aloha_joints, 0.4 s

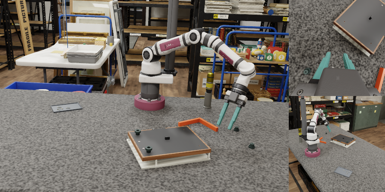R joints -49 59 60 -54 80 76, 428 321 94, 34 -35 -87, -59 -80 9, 38. Camera 1596 27 608, -94 -3 -33, -5 100 4
[-0.863, 1.038, 1.044, -0.947, 1.396, 1.327, 0.47]

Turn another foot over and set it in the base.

[-1.005, 1.097, 1.047, -1.126, 1.259, 1.474, 0.47]
